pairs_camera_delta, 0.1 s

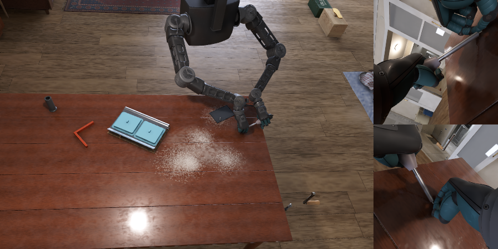R 349 41 1781, -8 59 80, 43 75 -51, 0, tips 17 41 106, 20 50 107, 7 45 63, -10 43 56. L 510 20 1775, 43 83 35, 5 -41 91, 0, tips 36 -61 104, 19 -34 73, 6 -33 72, -9 -30 66. Base. Camera 1419, 8 -59 -80

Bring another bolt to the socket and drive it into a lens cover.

R: position x=-1 y=+1 z=+2 rotation rx=+0.0 ry=-0.1 rz=+0.1 thumb thumb_x=+4 thumb_y=+21 thumb_z=-15 index index_x=+4 index_y=-18 index_z=-14 middle middle_x=+0 middle_y=-1 middle_z=+0 ring ring_x=+0 ring_y=+0 ring_z=+0 | L: position x=+0 y=+0 z=+0 rotation rx=+0.1 ry=+0.0 rz=+0.0 thumb thumb_x=-1 thumb_y=-3 thumb_z=-1 index index_x=+2 index_y=-9 index_z=-16 middle middle_x=-1 middle_y=-10 middle_z=-15 ring ring_x=-1 ring_y=-11 ring_z=-12 | base forward=+0 left=+0 turn_left=+0.0
